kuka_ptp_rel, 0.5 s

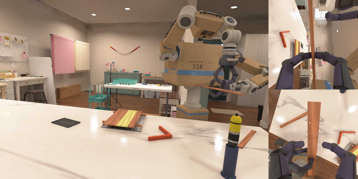R joints 130 5 -120 90 -64 39 -97, 404 -121 293, -1 0 -100, -1 -100 0, 45, tips 0 -31 130, 0 30 131. L joints 66 21 -107 104 16 8 -119, 310 -130 260, 0 -100 0, 0 0 100, 1, tips 0 10 129, 0 -8 130. Torso joints 509. Base. Camera 1064 -800 378, -95 28 -16, 28 96 4

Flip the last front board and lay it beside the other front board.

R: PTP_REL {A1 -0.81, A2 3.13, A3 3.87, A4 9.99, A5 0.46, A6 -4.97, A7 7.48}
R: GRIP(45.2)
L: GRIP(0.0)
